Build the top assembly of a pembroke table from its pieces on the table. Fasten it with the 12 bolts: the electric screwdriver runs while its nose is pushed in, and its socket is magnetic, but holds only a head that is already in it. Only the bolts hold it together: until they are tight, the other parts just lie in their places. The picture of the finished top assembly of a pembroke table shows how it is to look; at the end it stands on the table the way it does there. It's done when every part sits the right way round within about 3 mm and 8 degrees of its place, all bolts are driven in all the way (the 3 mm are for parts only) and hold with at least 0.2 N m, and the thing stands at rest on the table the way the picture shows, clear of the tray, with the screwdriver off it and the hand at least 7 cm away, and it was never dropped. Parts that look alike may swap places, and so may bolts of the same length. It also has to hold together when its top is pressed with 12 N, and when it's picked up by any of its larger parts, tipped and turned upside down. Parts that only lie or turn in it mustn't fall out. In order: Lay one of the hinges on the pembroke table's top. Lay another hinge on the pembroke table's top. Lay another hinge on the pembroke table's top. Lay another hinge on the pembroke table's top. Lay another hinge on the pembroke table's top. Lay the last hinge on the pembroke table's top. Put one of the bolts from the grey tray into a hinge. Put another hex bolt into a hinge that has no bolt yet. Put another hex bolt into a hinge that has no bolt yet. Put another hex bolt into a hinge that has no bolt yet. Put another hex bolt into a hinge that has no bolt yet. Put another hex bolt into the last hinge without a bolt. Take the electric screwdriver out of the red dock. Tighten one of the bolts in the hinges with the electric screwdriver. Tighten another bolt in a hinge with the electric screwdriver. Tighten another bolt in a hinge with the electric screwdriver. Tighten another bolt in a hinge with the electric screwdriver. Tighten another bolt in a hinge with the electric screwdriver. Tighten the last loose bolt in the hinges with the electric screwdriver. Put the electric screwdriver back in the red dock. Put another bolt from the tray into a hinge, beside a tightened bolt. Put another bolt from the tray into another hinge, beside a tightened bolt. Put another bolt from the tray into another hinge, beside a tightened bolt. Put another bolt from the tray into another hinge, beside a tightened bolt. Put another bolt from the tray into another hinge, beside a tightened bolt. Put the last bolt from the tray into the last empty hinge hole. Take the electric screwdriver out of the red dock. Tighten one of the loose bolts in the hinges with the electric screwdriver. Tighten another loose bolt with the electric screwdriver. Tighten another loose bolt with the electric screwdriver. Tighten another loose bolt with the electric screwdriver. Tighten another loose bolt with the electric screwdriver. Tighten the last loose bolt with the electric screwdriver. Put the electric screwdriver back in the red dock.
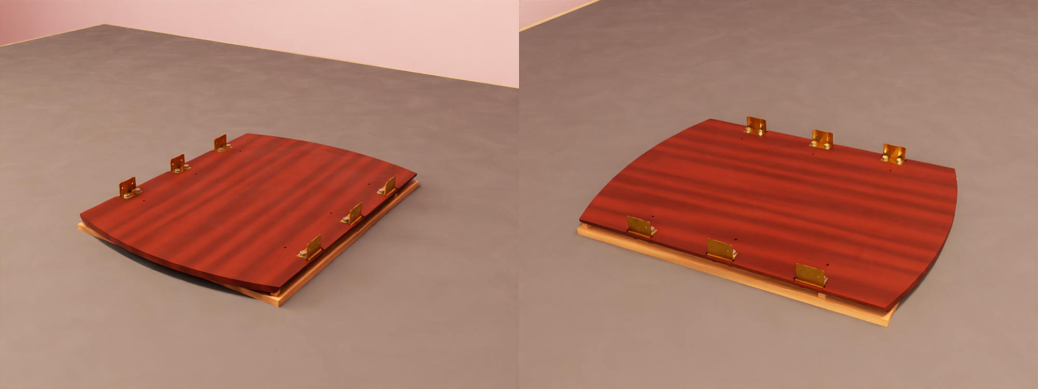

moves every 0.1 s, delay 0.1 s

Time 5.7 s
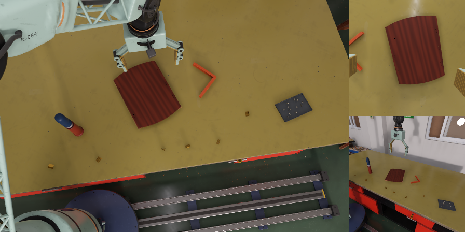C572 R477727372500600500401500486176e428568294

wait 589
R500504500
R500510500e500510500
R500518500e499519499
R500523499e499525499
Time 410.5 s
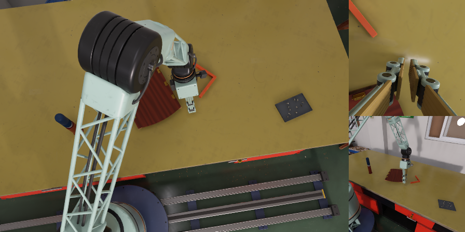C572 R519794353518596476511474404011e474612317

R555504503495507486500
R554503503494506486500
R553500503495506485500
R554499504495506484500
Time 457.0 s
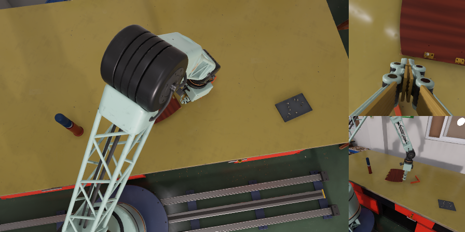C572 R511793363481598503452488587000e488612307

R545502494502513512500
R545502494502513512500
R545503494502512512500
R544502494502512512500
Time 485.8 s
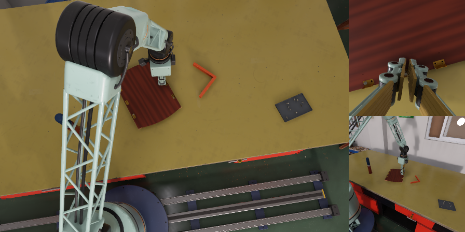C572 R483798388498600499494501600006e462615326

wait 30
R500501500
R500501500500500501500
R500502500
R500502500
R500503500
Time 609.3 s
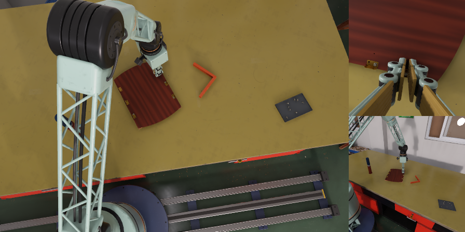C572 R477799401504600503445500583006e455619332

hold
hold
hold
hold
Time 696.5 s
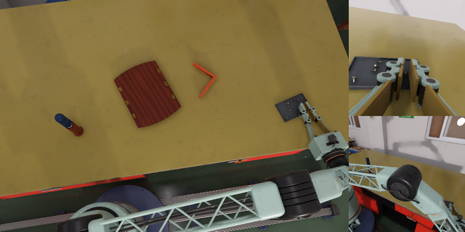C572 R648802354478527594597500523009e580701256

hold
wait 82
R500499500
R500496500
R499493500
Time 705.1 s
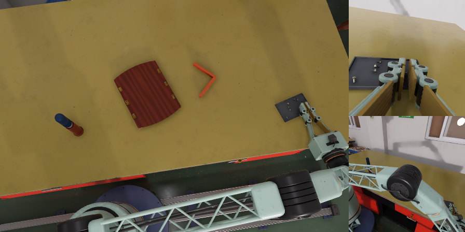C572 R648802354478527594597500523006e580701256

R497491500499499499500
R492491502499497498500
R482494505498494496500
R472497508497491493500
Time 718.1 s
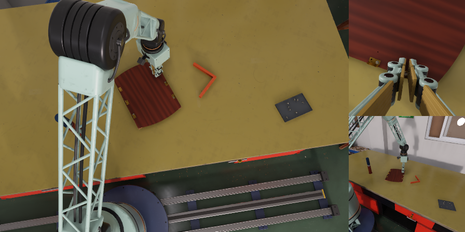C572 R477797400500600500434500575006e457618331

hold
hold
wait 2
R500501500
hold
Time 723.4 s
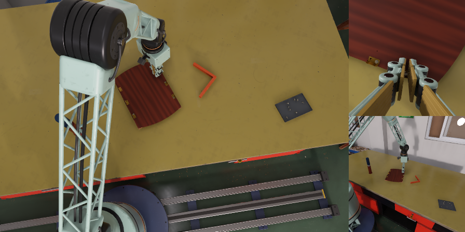C572 R477798400500600500434500575006e457619332

R500502500500499500500
hold
R500501500
hold
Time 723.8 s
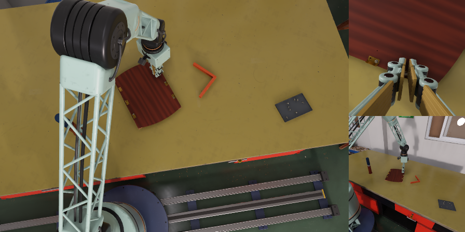C572 R477798400500600500432500574006e457619332

hold
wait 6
R500501500
R500502500
R500503500
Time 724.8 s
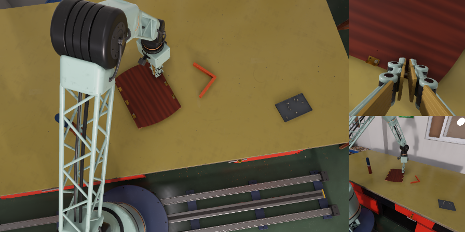C572 R477798400500600500432500574006e457619332

hold
R500502500
hold
hold
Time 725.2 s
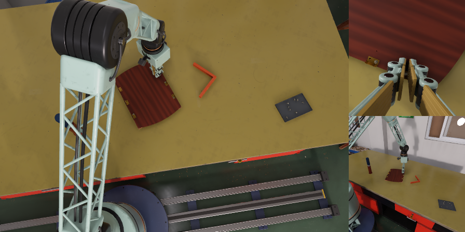C572 R477799400500600500432500574006e457620333

hold
hold
hold
hold
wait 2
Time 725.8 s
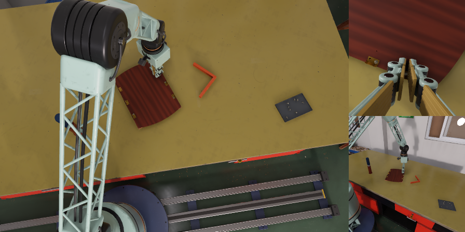C572 R477799400500600500432500574006e457620332

hold
hold
hold
hold
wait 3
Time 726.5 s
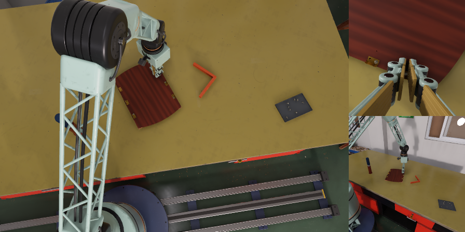C572 R477799400500600500432500574006e457620332

hold
hold
hold
hold
hold
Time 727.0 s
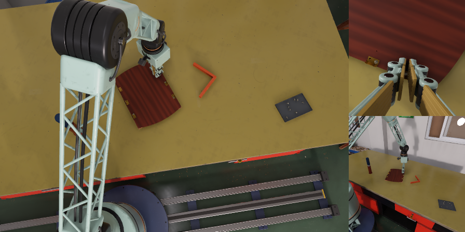C572 R477799400500600500432500574006e457620332

hold
hold
hold
hold
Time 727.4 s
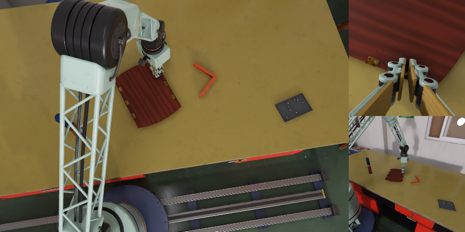C572 R477799400500600500432500574006e457620332

hold
hold
hold
hold
hold
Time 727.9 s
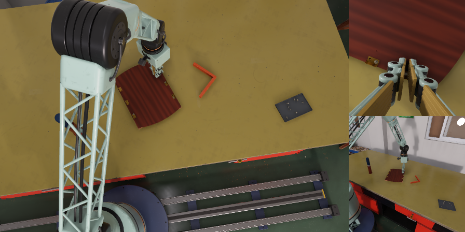C572 R477799400500600500432500574006e457620332

hold
hold
hold
hold
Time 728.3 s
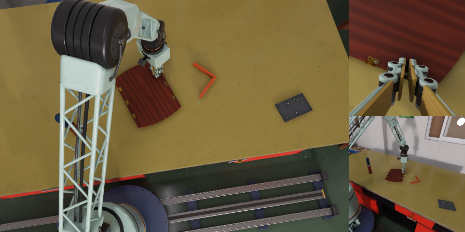C572 R477799400500600500432500574006e457620332

hold
R500501500500500500509
hold
hold
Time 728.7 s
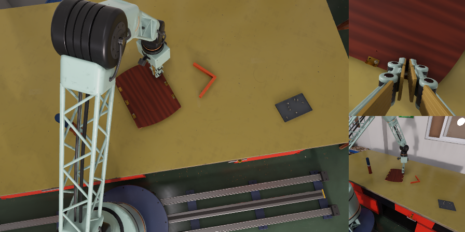C572 R477799400500600500432500574006e457620332

R500500500
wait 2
R500500501500500500514
R500500500500500500504
hold
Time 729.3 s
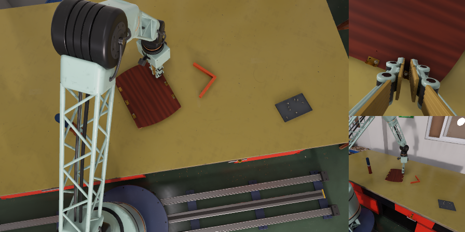C572 R477799400500600500432500574018e457620332

R500501500
hold
hold
R500499500
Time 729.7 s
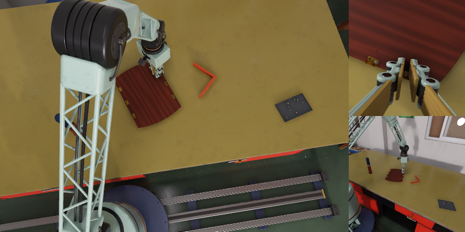C572 R477799400500600500432500574011e457620333

R500498500
R500496500
R500495500
R500496500
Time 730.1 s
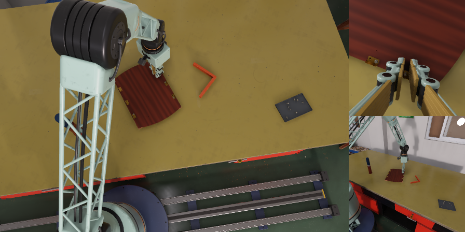C572 R477798400500600500432500574011e457619332

R500498500
hold
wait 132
R499499500
R498497498
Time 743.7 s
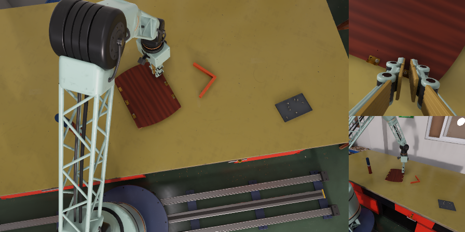C572 R477797400500600500432500574011e457619331

R498494497
R497491495500501501500
R501490495501503502500
R511492495502506504500
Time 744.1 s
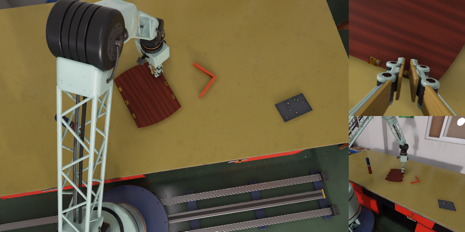C572 R476795399499600500433500574011e456617330

R522495494504509506500
R532498493505512508500
R538497492506514509500
R540497492507514510500
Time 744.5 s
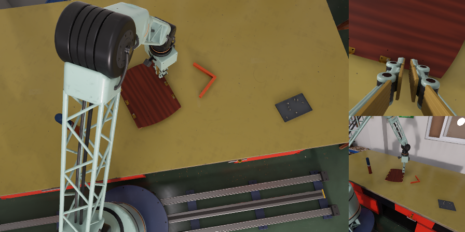C572 R484792396493600505443491581011e464615325

R539497491507514510500
R538497491507515510500
R538499492507515510500
R538499492507515509500
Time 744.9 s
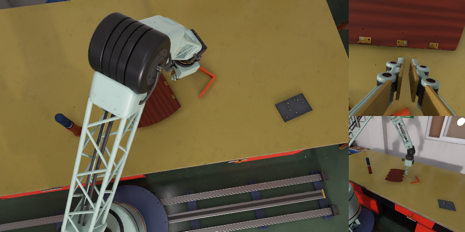C572 R502791392480596519466475591011e484615315

R539500492507514509500
R539499492507514509500
R539499492507515509500
R537499491507515509500
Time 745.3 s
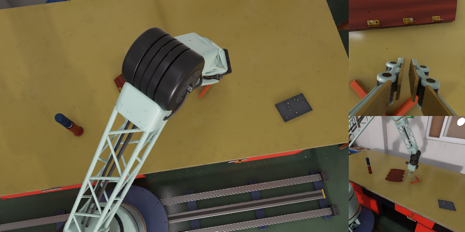C572 R518791389473590533490463592011e499618308

R538500491507515509500
R538500491507515509500
R539500491507515509500
R539500490507515509500
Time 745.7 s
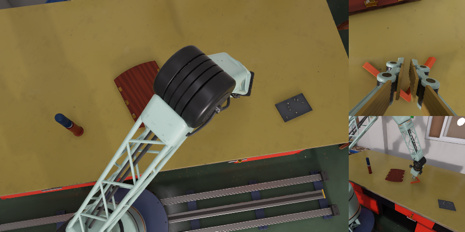C572 R534791385470583547515455588011e513623300

R538501491507515509500
R537500491508515509500
R538499491508515509500
R539500491507515509500
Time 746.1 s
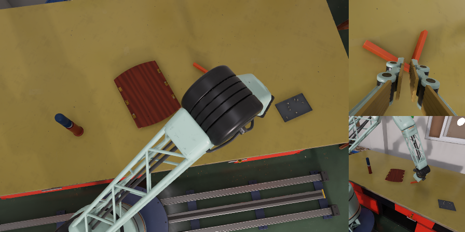C572 R547791382470575559536451580011e522627294

R539500491507515509500
R538501492507515509500
R539502492507515509500
R538501492507515508500
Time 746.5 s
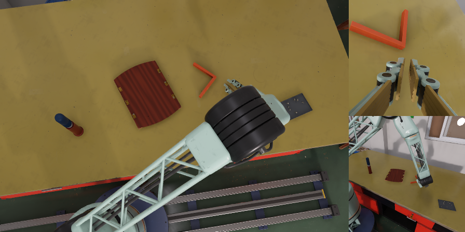C572 R563791378474565572558451565011e534634287

R538501491508516508500
R537501491508516508500
R538503490507516509500
R537502490507515509500
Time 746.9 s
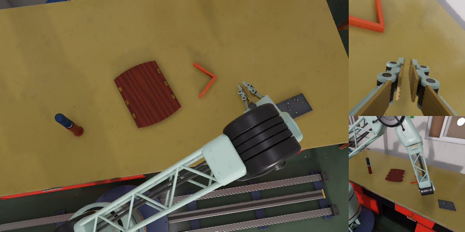C572 R579791374483555582577455546011e543641281

R537503490507515509500
R538503491507516509500
R538503491508516508500
R537503491507516508500
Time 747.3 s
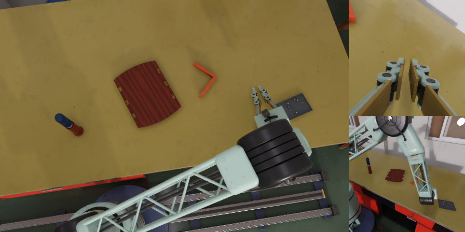C572 R595792370494546589590464524011e551648275

R537503491507516508500
R536503491507516509500
R537505491507516509500
R537504492507516508500
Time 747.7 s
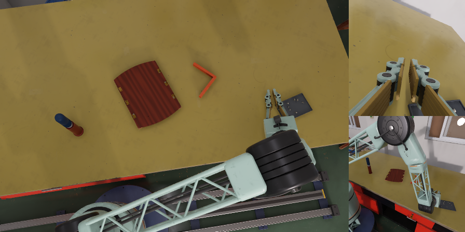C572 R611793366508537592597475501011e557655271

R537505493507516508500
R537505493507516509500
R535505493506516508500
R531505494505514507500
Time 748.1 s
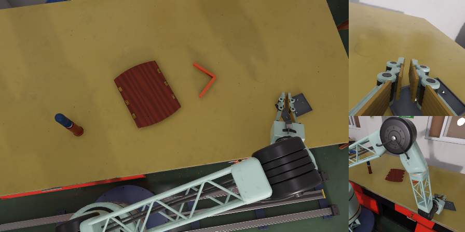C572 R627795363523530592597489479011e562662269

R525505495504512505500
R516508496503508503500
R507508498502505501500
R502506500
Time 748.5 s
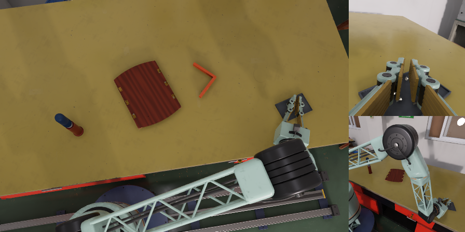C572 R637798360534527590594499465011e564666269

R499504502
R499502501499501500500
hold
hold
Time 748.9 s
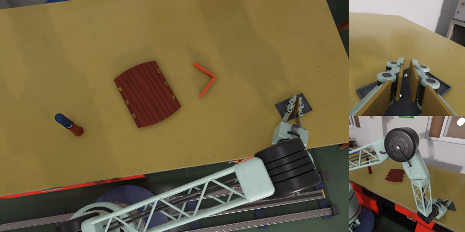C572 R638800360536527589593500462011e565668270

hold
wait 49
R500502500
R500503500
R500505500
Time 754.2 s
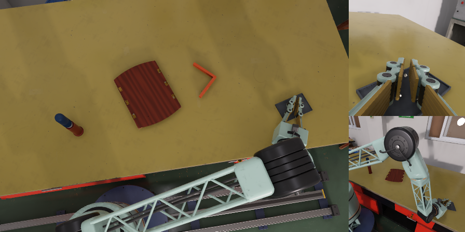C572 R638800360537527589593499462011e564668270

R500505500
R500505500
R500503500
R500502501
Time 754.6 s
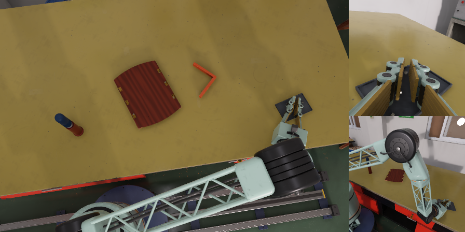C572 R638802360537527589593499462011e565669271

R501501503
R501500503
R501500503
hold
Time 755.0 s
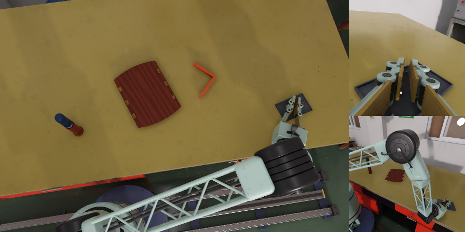C572 R638802361537527589593500462011e565670271

R500500502
hold
hold
hold
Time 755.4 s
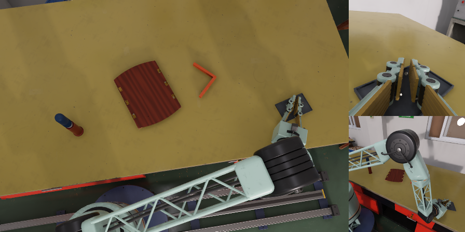C572 R638802362537527589593499462011e565670272

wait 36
R501500500500500500489
hold
hold
hold
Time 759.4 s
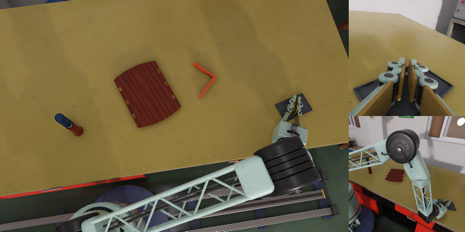C572 R639802362537527589593500462006e565670272

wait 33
R500497500
R499493500
R498490499500499500500
R495490500499498499500
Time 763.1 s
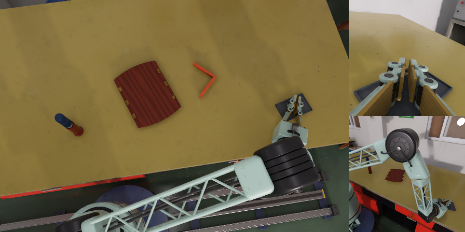C572 R638800362537527589593499462006e565669272

R489493500496495496500
R482495501494492494500
R475496501492489492500
R471496501491487490500
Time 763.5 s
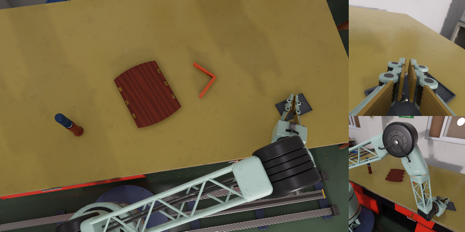C572 R633797362532530590595491469006e563664271

R469496501491487489500
R468496502491486490500
R468497502491485490500
R468496501492485490500
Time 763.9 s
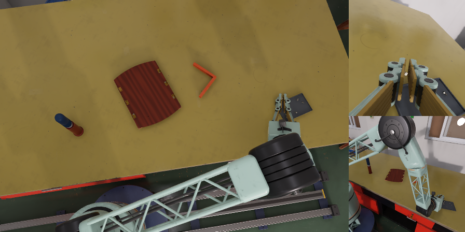C572 R620796363521537590596473488006e559657270

R469496501492485490500
R469496501492485489500
R471497500493484489500
R472497499493484489500
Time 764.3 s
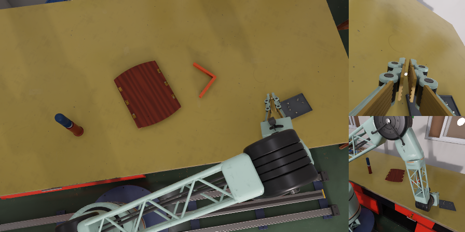C572 R605794363509545589588455514006e553648271

R471497499494484490500
R470498500494484490500
R471499501494484489500
R471499501494484489500
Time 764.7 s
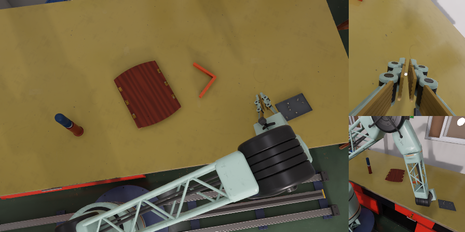C572 R595793362499551586577445533006e550644271

R472499500495484489500
R472499500495484490500
R473499499495484490500
R473500499495484490500
